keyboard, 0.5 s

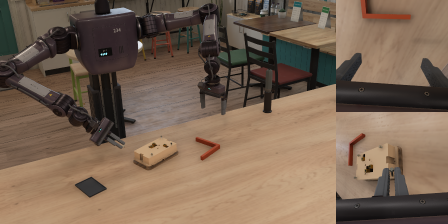R -240 790 1455, 77 64 -4, -53 60 -60, 8. L 167 750 1680, 1 100 0, -71 0 71, 109. Base. Camera 1662, -2 41 91, 100 5 0

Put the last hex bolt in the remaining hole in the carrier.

R> d31 r2 w28 k29 q22 l7 x8
